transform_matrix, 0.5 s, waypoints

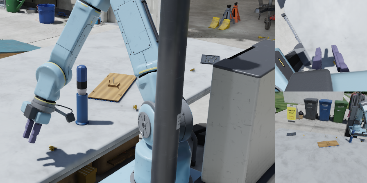R 421 132 85, 10 39 -92, 97 -23 0, 26. Base. Camera -469 844 680, 55 -75 -37, -80 -60 4
matrix: 0.212 0.972 0.098 0.421 0.891 -0.234 0.390 0.132 0.402 0.005 -0.916 0.085; gripper: 0.026
base: 0.000 0.000 0.000

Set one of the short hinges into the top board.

matrix: -0.121 0.991 -0.065 0.426 0.850 0.137 0.508 0.036 0.512 0.006 -0.859 0.069
